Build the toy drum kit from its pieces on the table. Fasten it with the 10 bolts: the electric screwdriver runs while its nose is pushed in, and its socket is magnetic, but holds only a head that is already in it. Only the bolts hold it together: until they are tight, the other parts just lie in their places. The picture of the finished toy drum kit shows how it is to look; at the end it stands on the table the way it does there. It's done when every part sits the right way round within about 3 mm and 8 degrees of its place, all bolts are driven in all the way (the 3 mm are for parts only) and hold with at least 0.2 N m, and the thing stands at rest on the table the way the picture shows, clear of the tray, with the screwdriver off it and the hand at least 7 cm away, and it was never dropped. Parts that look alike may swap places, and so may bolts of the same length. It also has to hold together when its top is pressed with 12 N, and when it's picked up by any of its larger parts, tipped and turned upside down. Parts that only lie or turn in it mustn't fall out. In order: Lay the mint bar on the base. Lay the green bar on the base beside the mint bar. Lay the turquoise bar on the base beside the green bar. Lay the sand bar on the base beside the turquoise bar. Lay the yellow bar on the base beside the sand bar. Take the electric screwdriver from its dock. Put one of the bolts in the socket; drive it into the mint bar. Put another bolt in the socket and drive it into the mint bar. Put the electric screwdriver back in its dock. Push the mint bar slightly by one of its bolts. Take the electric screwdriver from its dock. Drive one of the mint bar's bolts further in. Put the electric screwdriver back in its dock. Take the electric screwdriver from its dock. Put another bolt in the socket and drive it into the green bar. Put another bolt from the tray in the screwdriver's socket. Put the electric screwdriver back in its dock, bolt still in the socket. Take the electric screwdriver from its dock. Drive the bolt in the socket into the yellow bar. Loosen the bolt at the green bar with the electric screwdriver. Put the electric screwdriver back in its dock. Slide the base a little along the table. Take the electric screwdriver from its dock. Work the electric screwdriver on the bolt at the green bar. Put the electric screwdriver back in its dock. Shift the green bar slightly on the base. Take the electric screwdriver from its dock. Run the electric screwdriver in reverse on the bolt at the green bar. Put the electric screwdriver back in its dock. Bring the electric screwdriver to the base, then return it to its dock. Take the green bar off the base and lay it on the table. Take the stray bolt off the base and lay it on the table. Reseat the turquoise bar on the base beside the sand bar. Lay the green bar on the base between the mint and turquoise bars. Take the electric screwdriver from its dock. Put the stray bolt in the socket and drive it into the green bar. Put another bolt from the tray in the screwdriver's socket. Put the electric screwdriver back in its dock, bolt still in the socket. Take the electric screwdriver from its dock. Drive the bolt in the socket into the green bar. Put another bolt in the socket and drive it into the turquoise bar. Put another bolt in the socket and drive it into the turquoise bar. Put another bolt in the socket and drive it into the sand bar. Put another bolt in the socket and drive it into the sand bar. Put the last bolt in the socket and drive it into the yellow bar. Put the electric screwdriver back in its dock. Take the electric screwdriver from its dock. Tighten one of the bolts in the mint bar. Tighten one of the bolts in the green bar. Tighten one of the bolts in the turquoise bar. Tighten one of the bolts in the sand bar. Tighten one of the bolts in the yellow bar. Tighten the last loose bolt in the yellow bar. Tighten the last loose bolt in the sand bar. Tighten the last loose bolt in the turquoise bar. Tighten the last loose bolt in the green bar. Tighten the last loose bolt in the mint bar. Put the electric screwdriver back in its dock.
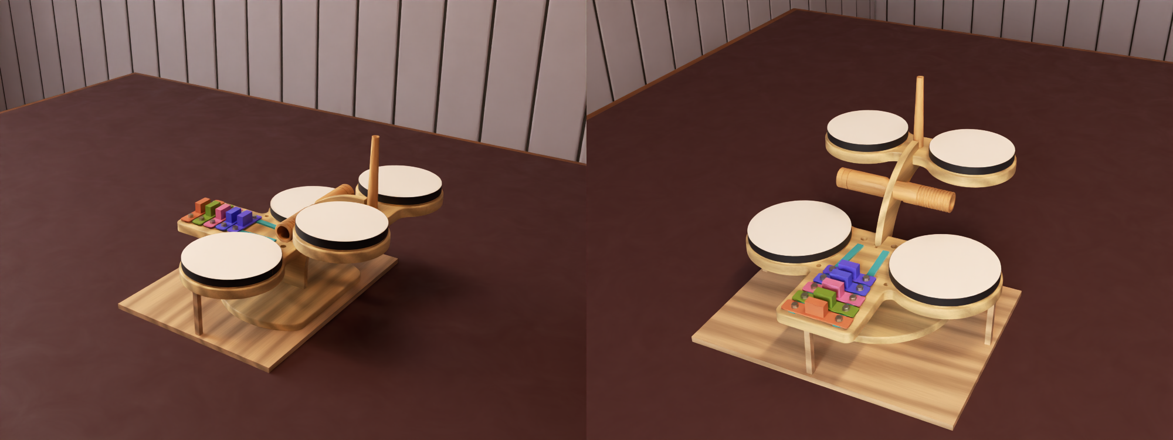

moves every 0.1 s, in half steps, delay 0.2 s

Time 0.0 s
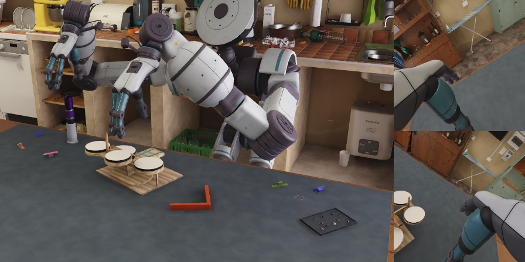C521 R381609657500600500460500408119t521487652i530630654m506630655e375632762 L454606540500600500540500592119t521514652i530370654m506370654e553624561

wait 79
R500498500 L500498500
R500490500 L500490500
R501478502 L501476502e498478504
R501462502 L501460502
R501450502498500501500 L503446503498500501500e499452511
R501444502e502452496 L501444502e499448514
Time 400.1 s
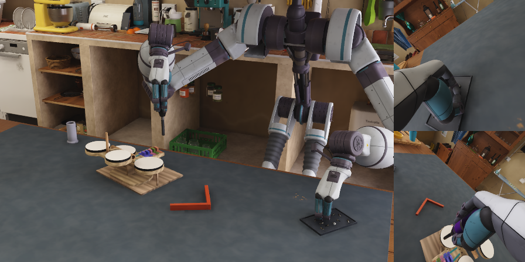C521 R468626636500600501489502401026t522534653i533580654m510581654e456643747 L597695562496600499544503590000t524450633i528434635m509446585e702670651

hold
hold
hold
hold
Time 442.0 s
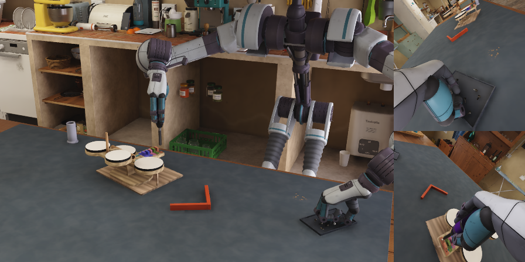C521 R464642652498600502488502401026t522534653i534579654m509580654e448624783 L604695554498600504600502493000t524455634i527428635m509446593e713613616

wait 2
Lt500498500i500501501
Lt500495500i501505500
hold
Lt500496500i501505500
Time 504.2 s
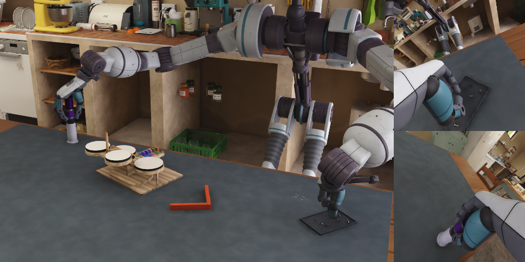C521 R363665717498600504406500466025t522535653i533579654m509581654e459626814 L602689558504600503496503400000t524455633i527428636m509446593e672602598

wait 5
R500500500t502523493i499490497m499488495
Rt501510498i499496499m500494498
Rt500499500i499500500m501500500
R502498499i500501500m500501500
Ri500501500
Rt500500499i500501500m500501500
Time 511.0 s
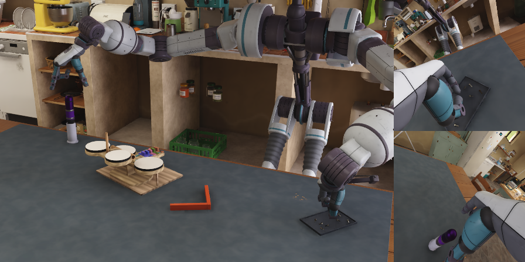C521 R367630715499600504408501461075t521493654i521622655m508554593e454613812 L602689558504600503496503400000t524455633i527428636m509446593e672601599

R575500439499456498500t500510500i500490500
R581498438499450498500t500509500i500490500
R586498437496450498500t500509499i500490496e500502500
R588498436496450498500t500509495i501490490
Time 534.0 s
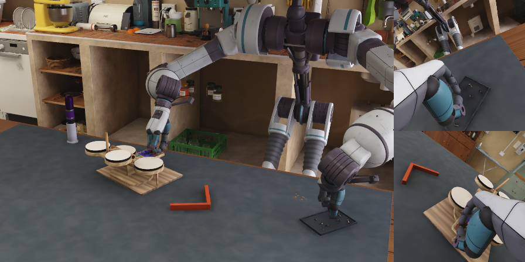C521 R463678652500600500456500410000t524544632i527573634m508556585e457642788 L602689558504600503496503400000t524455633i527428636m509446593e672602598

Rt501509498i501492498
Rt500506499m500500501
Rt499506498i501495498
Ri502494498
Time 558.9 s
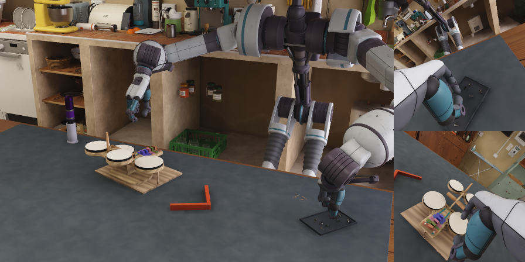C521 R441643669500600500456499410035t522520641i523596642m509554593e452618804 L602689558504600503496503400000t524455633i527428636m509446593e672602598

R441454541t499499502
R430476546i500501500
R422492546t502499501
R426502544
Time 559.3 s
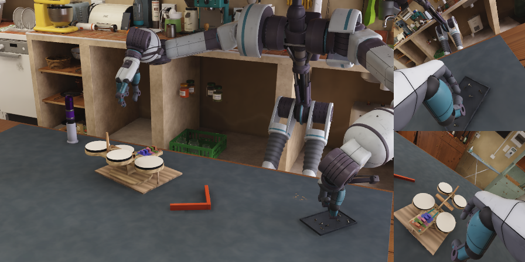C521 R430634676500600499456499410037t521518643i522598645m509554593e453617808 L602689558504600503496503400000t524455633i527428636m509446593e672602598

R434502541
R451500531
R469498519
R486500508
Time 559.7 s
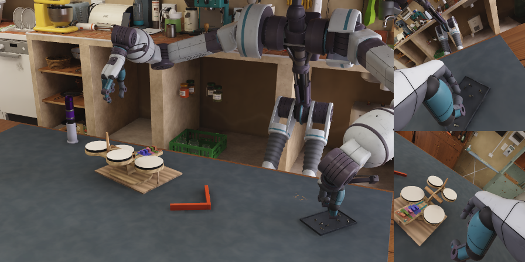C521 R416635684500600499456500410038t522518644i522599644m509554593e456622810 L602689558504600503496503400000t524455633i527428636m509446593e672602598

hold
hold
hold
hold
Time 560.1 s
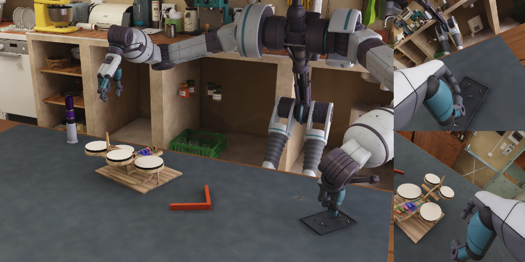C521 R414635685500600500456500410038t522518644i522599644m509554593e456622811 L602689558504600503496503400000t524455633i527428636m509446593e672602598

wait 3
Rt500499500i500501501m500500501
Rt501494505i502508507m499502514
Rt503483509i504520510m498515539
Rt498476508i506525507m499551556
Rt497477503i507517502m501565544
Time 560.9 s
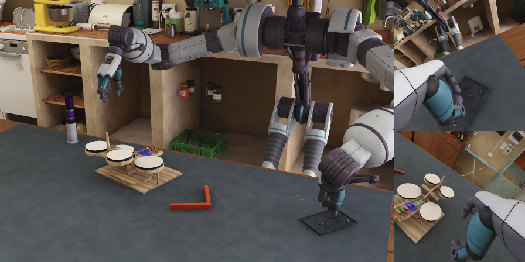C521 R414635685500600500456500410053t524510649i524610652m508556612e456622810 L602689558504600503496503400000t524455633i527428636m509446593e672602598

Rt500487500i507506500m502551518
Rt500494499i505504499m502530502
Rm501514499
hold
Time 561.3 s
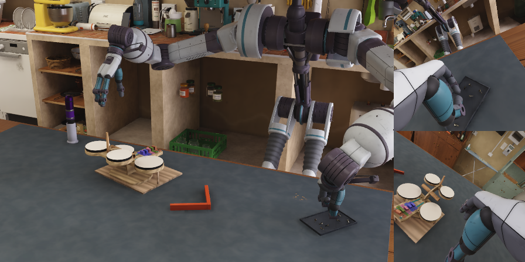C521 R414635685500600500456500410115t523487652i532626654m508620655e456622810 L602689558504600503496503400000t524455633i527428636m509446593e672602598

hold
R498498501500502500500t499502500i500495501m500497500
R495492503500504500500t499505501i500491501m500493500
R486486508500506500500t500508501i500489501m500490500
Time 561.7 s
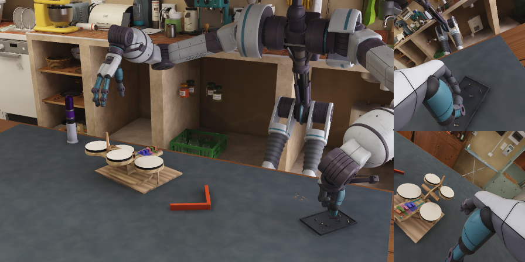C521 R414634686500600500455500411119t521488652i533626654m509628654e456622810 L602689558504600503496503400000t524455633i527428636m509446593e672602598

R469484519500514500500t500510501i500490500m500490500
R451484531500522500500t500510500i500490500m500490500
R434486541500528500500t500510500i500490500m500490500
R422492546500534500500t500510500i500495500m500495500
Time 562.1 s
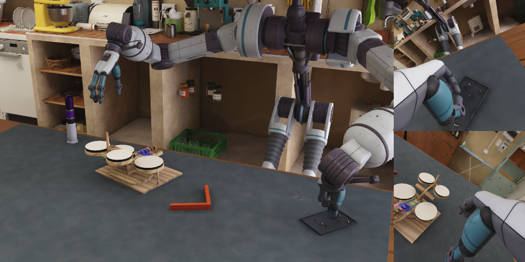C521 R407631690500600500445500416093t521500653i533612655m509615654e456622811 L602689558504600503496503400000t524455633i527428636m509446593e672602598

R418500551500536500500t500505500i500496500m500495500
R421504554501536502500t500505500m500495500
R420504557503538501500t500502500m500498500
R415502557503538501500t500506500i500497500m500497500
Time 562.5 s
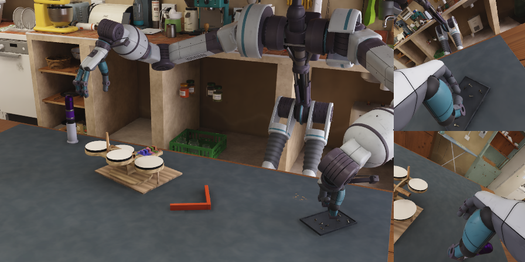C521 R392631699501600499428500431080t522508653i533607655m509609654e457623812 L602689558504600503496503400000t524455633i527428636m509446593e672602598

R413500557501538502500t500507500i500496500m500497500
R415500553502538503500t500507500m500496500
R427500545502534503500t500497500i500502500m500500501
R442498536501526502500m500501500
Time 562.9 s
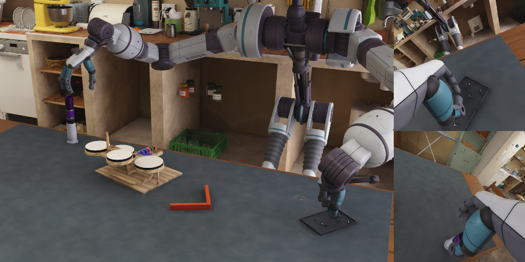C521 R375631711501600499412501453069t522515653i533603655m509605654e456621812 L602689558504600503496503400000t524455633i527428636m509446593e672602598

R461498524501518502500
R476498515502510503500m500501500
R490502506501506502500
hold
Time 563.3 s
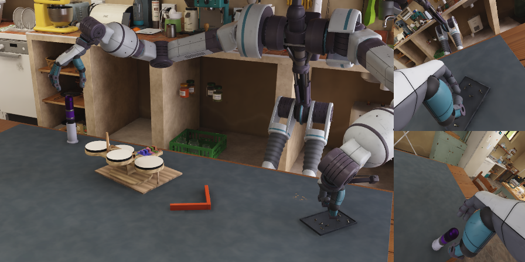C521 R365631717500600500406500466076t521510653i533606655m509606655e455618811 L602689558504600503496503400000t524455633i527428636m509446593e672602598

R500500500
hold
hold
hold
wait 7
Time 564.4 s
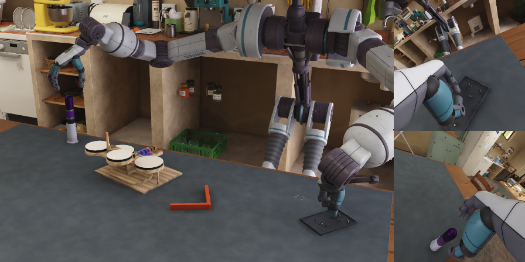C521 R365631717500600500406500467076t521510653i533606655m509606655e455618811 L602689558504600503496503400000t524455633i527428636m509446593e672602598

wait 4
R500504500t500504500i500497500m500496500
R497510499501500502500t500505500i500495500m500495500
R497522499t500505500m500495500
R494536499499500503500t500502500i500499500m500499500
R494550499499500503500t500506500i500498500m500497499
R496558500t500507500i500497500m500497499e513522506
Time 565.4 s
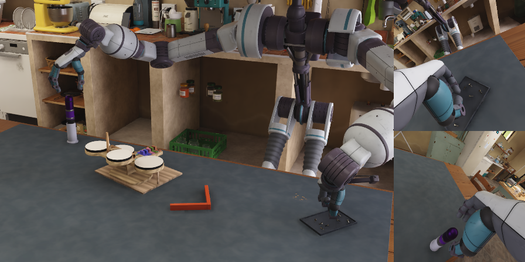C521 R364635717499600500406499467066t522515653i533602655m509601655e456621811 L602689558504600503496503400000t524455633i527428636m509446593e672602598

R497564499t500507500i500496500m500496500
R498570501t500497500i501500500m500501501
R498572501i500501500
R498570501m500502500
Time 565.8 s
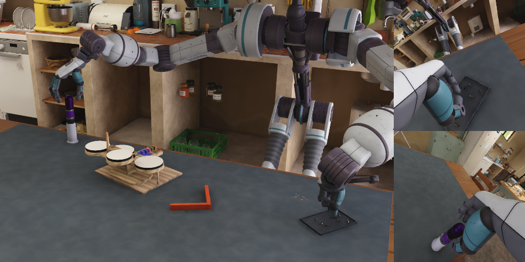C521 R364650717499600500406499467060t522519653i534599655m509599655e458626812 L602689558504600503496503400000t524455633i527428636m509446593e672602599

R497558499i500501500
R499548498
R499534498
R498526501
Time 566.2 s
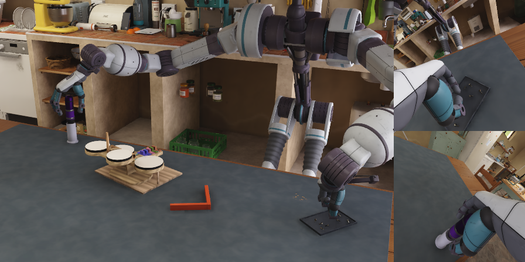C521 R363661717499600500406499467064t522516653i534600655m509600655e461631812 L602689558504600503496503400000t524455633i527428636m509446593e672602599

R499520503
R501514502
R500506500
hold
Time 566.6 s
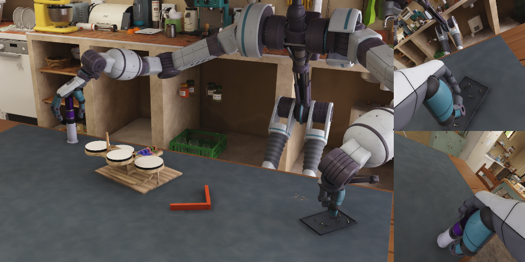C521 R363665717498600500406498467064t522516653i534600655m509600655e462633812 L602689558504600503496503400000t524455633i527428636m509446593e672602599

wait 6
Rt500504500i500497500m500497500
Rt500505500i500495500m500495500
Rt500505500i500492500m500492500
Rt500504500i500495500m500495500
Rt500504500i500495500m500495500
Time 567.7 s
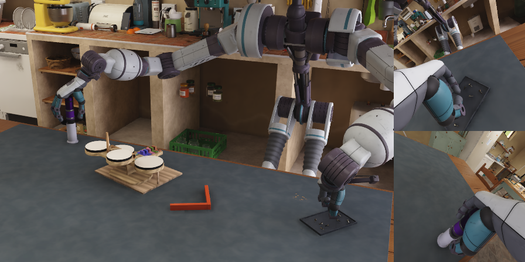C521 R363665717498600500406498467056t522520653i534596655m509597655e462633812 L602689558504600503496503400000t524455633i527428636m509446593e672602598

Rt500504500i500496500m500496500
Rt500504500
Rt500502500
Rt500507499i500496499m500496499
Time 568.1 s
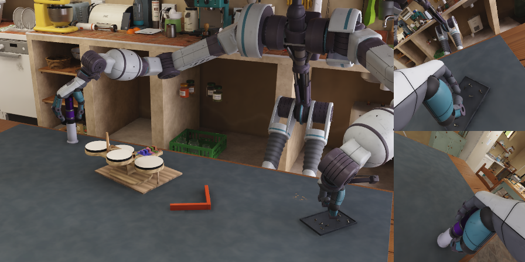C521 R363665717498600500406498467044t522525653i534589655m509589655e462633812 L602689558504600503496503400000t524455633i527428636m509446593e672602598

Rt499501500i500500499m501500500
Rt499501500i500497500m500498500
Rt499500500i500501500m500500501
Rt501508499i500497500m499496499
Rt502517497i499493499m500492498
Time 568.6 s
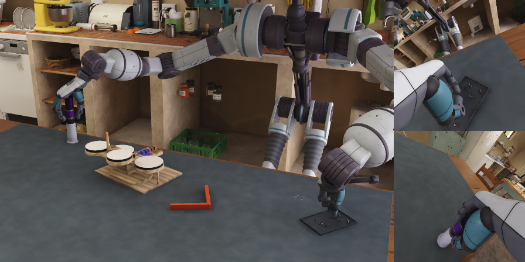C521 R363665717498600500406498467038t521528653i534587654m509587655e462633812 L602689558504600503496503400000t524455633i527428636m509446593e672602598

Rt502518496i499491499m500491497
R500498500t500497501i500502501m500502501
Rt499498500i500502500m500502501
Rt500506499i500498500m500498500
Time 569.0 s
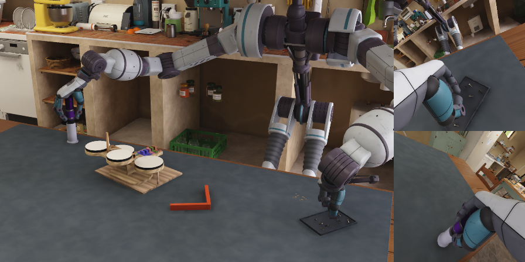C521 R363665717498600500406499467029t522534653i533583654m509582653e462633812 L602689558504600503496503400000t524455633i527428636m509446593e672602599

Rt501514497i500494499m500494498
Rt501516497i499493499m500493498
R500498500t501516496
Rm499494498
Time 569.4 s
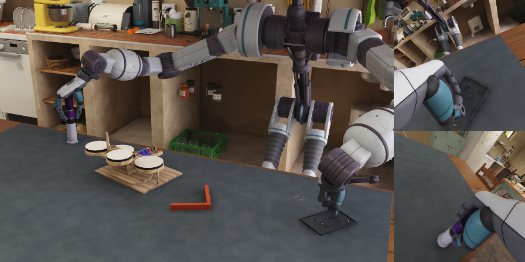C521 R363665717498600500406499467027t522534653i533582654m509582654e462633812 L602689558504600503496503400000t524455633i527428636m509446593e672602598

Rt501516496i499493498m499492498
Rt501515496m500493498
Rt501514496
Rt501513497i500495499m500494498
Rt500512497m500495498
hold
Rt500511498i499496499m500495499
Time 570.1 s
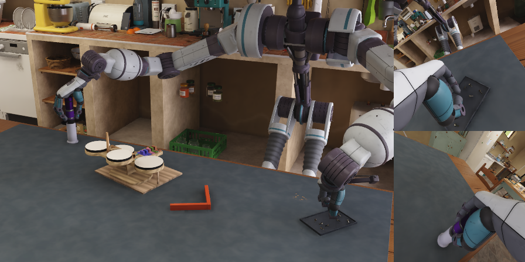C521 R363665717498600500406499467027t522534653i534582654m509581654e462633812 L602689558504600503496503400000t524455633i527428636m509446593e672602598

Rt500510498
Rt501512497
Rt502521494i499491498m499491497
Rt503530490i499487496m499487494
Rm499486494
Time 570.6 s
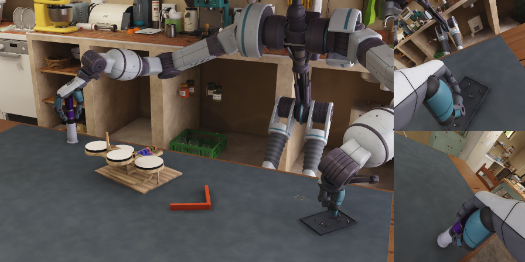C521 R363665717498600500406499467026t522535653i533581654m509581654e462633812 L602689558504600503496503400000t524455633i527428636m509446593e672602598

Rt503530490i498486496
hold
hold
Ri498487496
Rt502529490
Rm500487495
Rt502528491i498488496
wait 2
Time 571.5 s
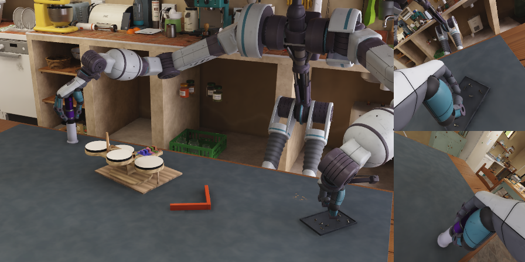C521 R363665717498600500406499467025t522535653i534580654m509581654e462633812 L602689558504600503496503400000t524455633i527428636m509446593e672602598

Rt503527491
R500498500i498488497
R502494499
R502488499
R502480499
R502472499t502526492m499488496
R502464499
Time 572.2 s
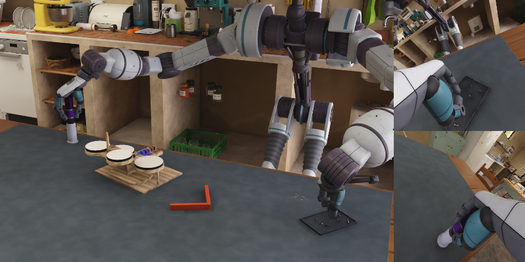C521 R363663717498600500406498467025t522535653i534581654m509581654e462632812 L602689558504600503496503400000t524455633i527428636m509446593e672602598

R500454500t502525492i498489496
R500446500e488474503
R500440500i499489497
R502436499
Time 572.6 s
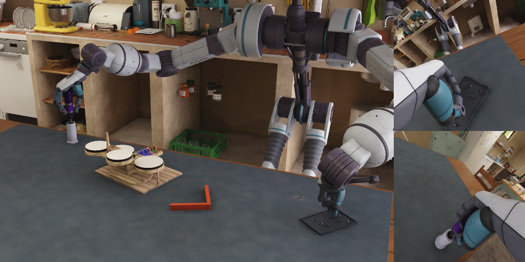C521 R363655717498600500406498467025t522535653i533581654m509581654e460629812 L602689558504600503496503400000t524455633i527428636m509446593e672602598

R507434496500496500500t502526492i498488497
R514438492500490500500
R530450484500480500500t502525492
R549462472500466500500
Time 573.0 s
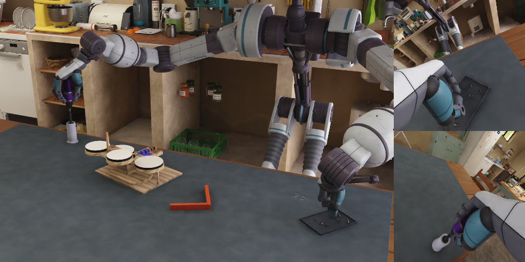C521 R365641716498600500407498462025t522535653i533581654m509581654e458624812 L602689558504600503496503400000t524455633i527428636m509446593e672602598

R569476459502454499500t502524493i499489497
R582486449502444499500
R587490446501440497500
R585492447501442497500
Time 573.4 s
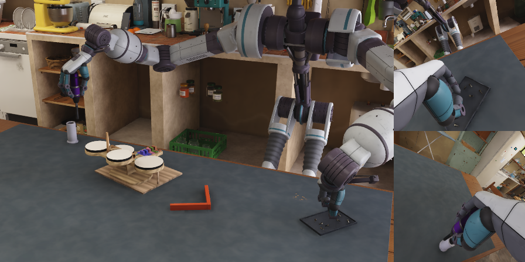C521 R378637708498600500422498437025t522535653i534581654m508581654e458625813 L602689558504600503496503400000t524455633i527428636m509446593e672602598

R584494446501442497500t502523493
R587498443501440497500m500489496e492488495
R591502441500438496500
R593504442500438496500
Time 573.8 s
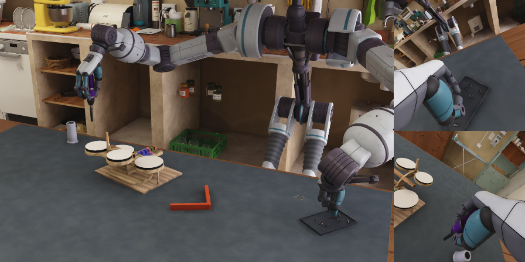C521 R398636695498600501460500408025t522535653i534581654m509581654e458624812 L602689558504600503496503400000t524455633i527428636m509446593e672602598

R593504442501438497500t502522494i498490497
R593504445501438497500
R593504445501440497500
R592506443500440496500
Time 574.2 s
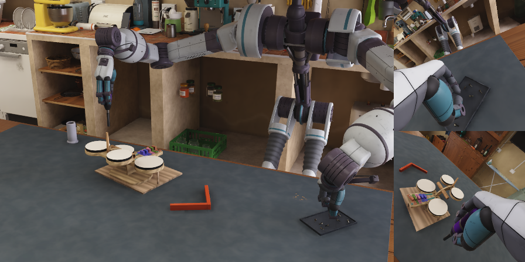C521 R415637685498600502498502400025t522535653i534581654m509581655e454618809 L602689558504600503496503400000t524455633i527428636m509446593e672602598

R583504448499444498500e473452467
R566504459499454498500t502521494e477464467
R556504465501462497500
R558504464500460496500e493546439
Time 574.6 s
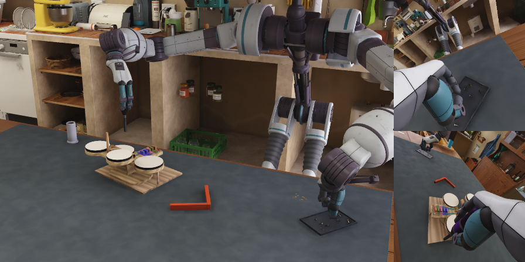C521 R432638675497600502536502407025t522535653i534581654m509581655e448609802 L602689558504600503496503400000t524455633i527428636m509446593e672602598

R571506458499452498500
R579510456500450500500
R571508458502454499500
R554504466502464499500
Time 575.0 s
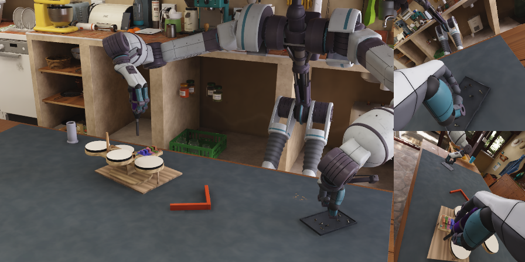C521 R446640667498600501564502423025t522535653i534581654m509581655e447619788 L601689558504600503496503400000t524455633i527428636m509446593e672602598

R534502479502478499500
R519500488500488500500
hold
Rt501521494
